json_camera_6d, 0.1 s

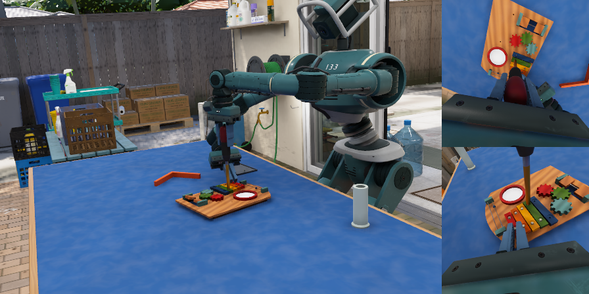R 42 112 1582, 29 72 -63, -95 13 -29, 6. L 15 -16 1475, 7 97 23, -68 -13 72, 34. Base. Camera 520, -7 -97 -23
{"right": {"position": [0.042, 0.112, 1.582], "rotation": [0.126, -0.685, -0.717, -0.949, 0.128, -0.289], "gripper": 0.006}, "left": {"position": [0.015, -0.016, 1.475], "rotation": [-0.730, 0.205, -0.652, -0.680, -0.125, 0.722], "gripper": 0.034}, "base": [0.000, 0.000, 0.000]}

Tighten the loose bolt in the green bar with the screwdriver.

{"right": {"position": [0.043, 0.117, 1.585], "rotation": [0.123, -0.677, -0.725, -0.948, 0.135, -0.288], "gripper": 0.008}, "left": {"position": [0.015, -0.015, 1.475], "rotation": [-0.730, 0.207, -0.652, -0.680, -0.126, 0.722], "gripper": 0.000}, "base": [0.000, 0.000, 0.000]}
